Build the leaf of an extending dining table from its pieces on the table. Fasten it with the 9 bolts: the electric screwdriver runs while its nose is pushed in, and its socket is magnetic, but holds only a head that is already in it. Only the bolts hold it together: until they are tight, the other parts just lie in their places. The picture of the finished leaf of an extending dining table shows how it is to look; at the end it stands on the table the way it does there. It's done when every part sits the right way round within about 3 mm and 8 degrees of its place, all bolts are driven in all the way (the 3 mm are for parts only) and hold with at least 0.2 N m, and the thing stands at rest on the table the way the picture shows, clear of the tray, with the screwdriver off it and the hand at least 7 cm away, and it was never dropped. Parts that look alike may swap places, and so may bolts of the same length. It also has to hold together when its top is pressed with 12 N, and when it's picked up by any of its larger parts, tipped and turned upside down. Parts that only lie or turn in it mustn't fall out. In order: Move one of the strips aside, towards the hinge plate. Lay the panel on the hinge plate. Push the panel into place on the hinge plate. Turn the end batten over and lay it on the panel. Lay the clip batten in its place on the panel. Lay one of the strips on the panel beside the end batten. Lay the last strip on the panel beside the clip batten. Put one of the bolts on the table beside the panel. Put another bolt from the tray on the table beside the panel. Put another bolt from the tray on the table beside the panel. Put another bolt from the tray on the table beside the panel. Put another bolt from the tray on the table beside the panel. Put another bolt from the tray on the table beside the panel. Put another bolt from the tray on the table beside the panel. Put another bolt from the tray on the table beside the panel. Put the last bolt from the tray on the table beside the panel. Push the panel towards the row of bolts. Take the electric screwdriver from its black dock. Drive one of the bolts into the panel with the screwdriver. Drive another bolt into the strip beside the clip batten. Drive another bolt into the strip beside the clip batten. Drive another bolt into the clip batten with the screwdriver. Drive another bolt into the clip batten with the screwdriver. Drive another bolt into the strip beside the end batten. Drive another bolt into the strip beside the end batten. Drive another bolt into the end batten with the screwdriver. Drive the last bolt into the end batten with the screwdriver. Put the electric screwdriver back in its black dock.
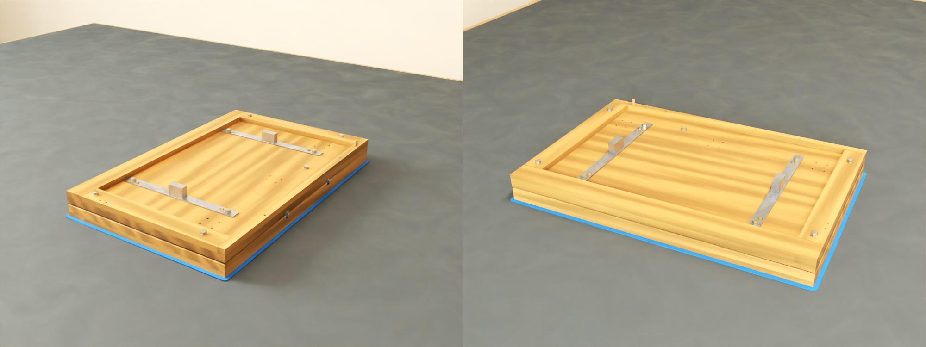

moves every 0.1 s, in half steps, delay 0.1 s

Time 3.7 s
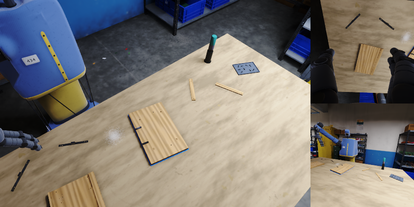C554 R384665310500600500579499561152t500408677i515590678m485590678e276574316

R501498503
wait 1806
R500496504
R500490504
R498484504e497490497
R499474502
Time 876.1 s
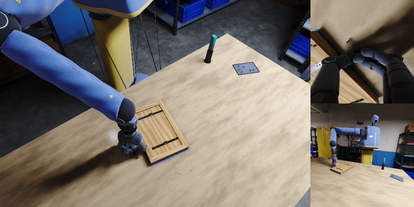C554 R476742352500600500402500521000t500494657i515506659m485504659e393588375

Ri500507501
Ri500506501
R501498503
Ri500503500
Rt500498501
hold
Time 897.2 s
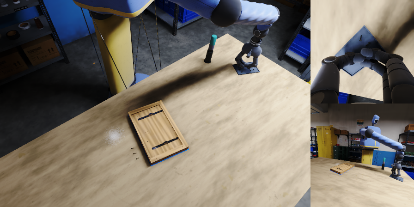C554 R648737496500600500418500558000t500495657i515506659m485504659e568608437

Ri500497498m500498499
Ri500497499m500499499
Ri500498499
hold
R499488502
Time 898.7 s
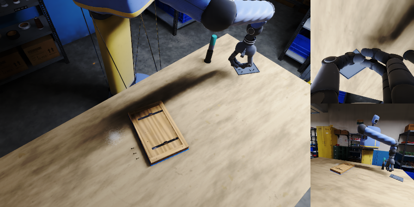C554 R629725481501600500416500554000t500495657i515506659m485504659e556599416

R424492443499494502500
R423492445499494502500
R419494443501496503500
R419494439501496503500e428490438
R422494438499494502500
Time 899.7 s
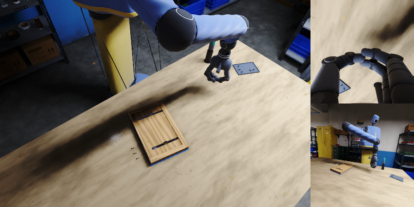C554 R585722447500600500410500544000t500495657i515506659m485504659e513592381

R423494441499496502500
R423494441499494502500
R422496442500494500500e407490464
R420496442500494500500
R420494442499494502500
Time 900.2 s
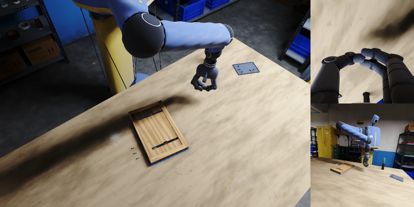C554 R567722433501600500409500541000t500495657i515506659m485504659e494590372

R418498441501494503500
R421498440
R420500442500496500500e397492482
R423498445500494500500
R426498444499494502500
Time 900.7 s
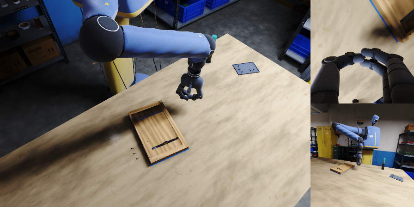C554 R546722417500600501407500536000t500495657i515506659m485504659e467588365

R421500440499494502500
R421500440497494501500
R420500442498496499500
R422502442500496500500e396494505
R421502440500494500500
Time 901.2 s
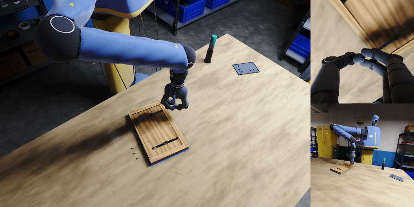C554 R526722401500600500405500531000t500495657i515506659m485504659e440587364

R423502439499494502500
R423504439499494502500
R423504439498494499500
R421502440498496499500
R418502441498496499500
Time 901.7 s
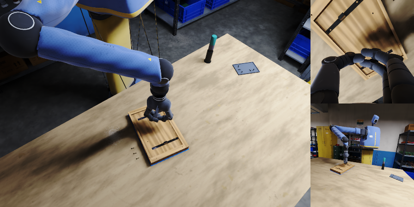C554 R505724384500600500403500526000t500495657i515506659m485504659e414587368

R419500443500494500500
R419500443500494500500
R421502440499496502500i500497499
R421506440497496501500
R425508439498494499500
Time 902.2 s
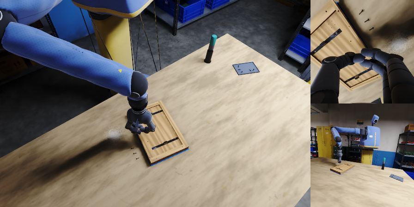C554 R482726366500600500402500521000t500495657i515506660m485504659e389586377

R440522452
R461540469i500498499
R480554485499498502500t500501500
R493556497
R498542506
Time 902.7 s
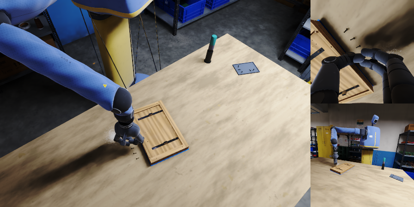C554 R473737358499600501402499518000t500494657i515506660m485504659e388586377

R500522504m500501500
R498506504
hold
Rm500499500
Rt500502499
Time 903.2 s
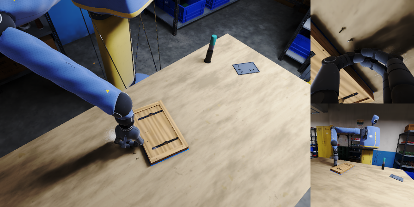C554 R472740359500600500402500518000t500494658i515506660m485505659e389587377

hold
Rt500501499
Ri500499499m500501500
hold
Ri500498499m500500499
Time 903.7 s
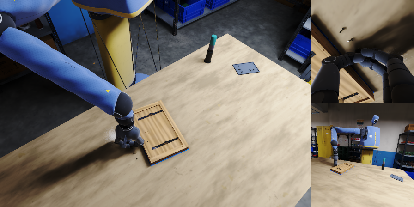C554 R473740359500600500402500518000t500494657i515506660m485504659e389587377

Rt500502499i500497499m500498499
Rt500503498i500496498
hold
Rt500501499i500498499m500499500
hold
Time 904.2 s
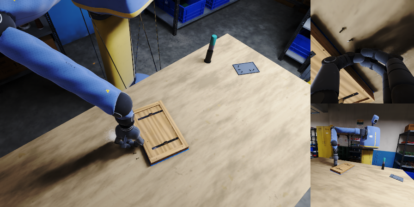C554 R473740359500600500402500518000t500495657i515505659m485504659e389587377

hold
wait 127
R500498504
R500500504
R500502504
R498504504
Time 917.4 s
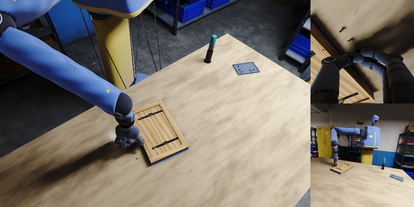C554 R473741359500600500402500518000t500494657i515505660m485504659e389587377

R498504504
R499502502t500502499
R499500502
R499502502
R499496502
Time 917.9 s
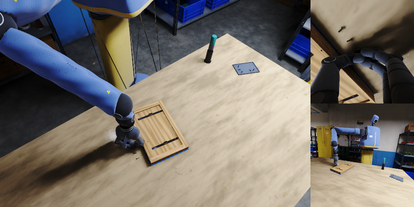C554 R473742359500600500402500519000t500494657i515505659m485504659e390587376

Rt500503499i500497499m500499499
Rt500502499
Rt500501500i500498499m500500499
hold
hold
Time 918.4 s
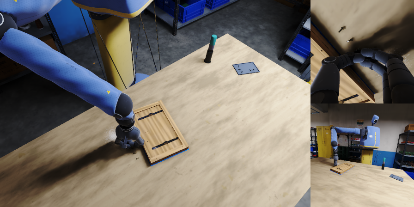C554 R473742359500600500402500518000t500495657i515506660m485504659e390587376

Rt500501499
hold
Rt500502499
Rt500503498i500497498m500498499
hold
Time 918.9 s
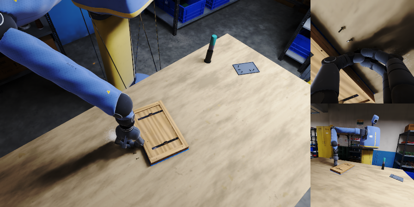C554 R473742359500600500402500518000t500494657i515506660m485504659e390587376

hold
Rt500502499
R500498504t500499500i500500499m500501500
Rt500494501i500504500m500506501
Rt500491502i500508501m500509502
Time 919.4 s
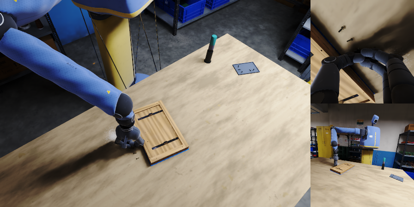C554 R473742359500600500402500518000t500493657i515506659m485505659e390587376

R499496502
Rt500494501i500506501m500506501
Rt500496501m500504501
Rm500504500
Rt500497500
Rt500497501
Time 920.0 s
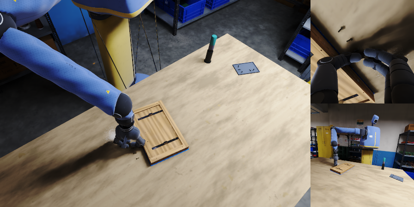C554 R473742359500600500402500519006t500486658i515514660m485515660e390587377

Rm500500501
R503494503t500497501m500499500
R503490503t500497501m500498500
R501484503t500497501
R500476504
R498462504t500500501
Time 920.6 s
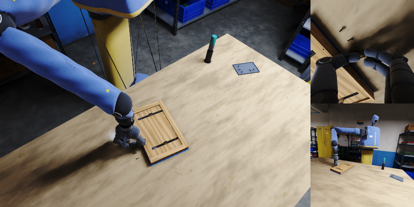C554 R473740359500600500402500519008t500483659i515514660m485514660e389587377

R499452502t500502500i500499500
R507442505500502500500
R516438513500508500500t500500499i500501500m500502500
R536450528500518500500
R556468542500526500500t500497499i500503500m500503500
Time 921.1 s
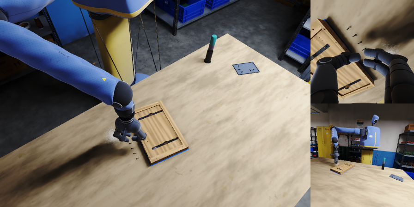C554 R475727361500600500403500523007t500484659i515514660m485514660e384585379

R574482556502532501500t500498500
R582488564502536501500t500497500i500504500m500503500
R585492567499536502500
R582494564499536502500t500497500i500504500m500504500
R581494561500536500500e585506472
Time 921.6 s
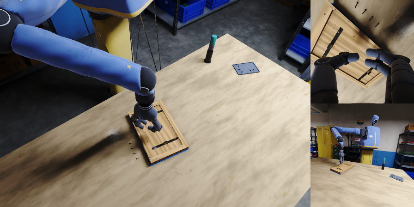C554 R495724376500600500414500551015t500481658i515518660m485518660e398587373

R580494558501538498500t500497500i500503500m500504500
R582492559501538498500t500497500
R581492561502536501500t500497500i500502500
R583490562500536500500e596508483
R582492564500538500500i500501500m500501500
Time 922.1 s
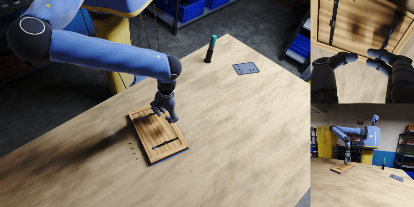C554 R517722391500600500436500577022t500477658i515522660m485522660e421590367

R583492562500538500500
R583492562500536500500
R585492562500536500500e600510498
R582494564500538500500
R585494562500538500500
